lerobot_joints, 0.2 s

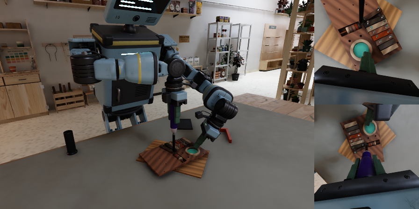R joints 106 15 -91 87 -94 88 -13, 496 -26 188, 0 0 -100, 100 -7 0, 34. L joints 79 12 -63 50 86 -89 -100, 533 73 44, -34 -41 -85, -76 64 0, 0. Torso joints 456. Base. Camera 1022 -445 472, -80 51 -31, 55 83 -3
{"right_j1.pos": 105.9, "right_j2.pos": 15.0, "right_j3.pos": -90.5, "right_j4.pos": 87.3, "right_j5.pos": -94.3, "right_j6.pos": 87.9, "right_j7.pos": -13.4, "right_grip.pos": 31, "left_j1.pos": 78.6, "left_j2.pos": 12.4, "left_j3.pos": -62.6, "left_j4.pos": 49.8, "left_j5.pos": 86.3, "left_j6.pos": -88.9, "left_j7.pos": -100.4, "left_grip.pos": 0, "t1.pos": 456.2, "forward.pos": 0.0, "left.pos": 0.0, "turn_left.pos": 0.0}

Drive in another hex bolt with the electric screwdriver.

{"right_j1.pos": 106.1, "right_j2.pos": 14.9, "right_j3.pos": -90.5, "right_j4.pos": 87.1, "right_j5.pos": -94.2, "right_j6.pos": 88.0, "right_j7.pos": -13.5, "right_grip.pos": 18, "left_j1.pos": 78.2, "left_j2.pos": 12.1, "left_j3.pos": -63.0, "left_j4.pos": 49.1, "left_j5.pos": 85.8, "left_j6.pos": -88.3, "left_j7.pos": -100.8, "left_grip.pos": 0, "t1.pos": 455.7, "forward.pos": -0.1, "left.pos": -0.1, "turn_left.pos": 0.0}
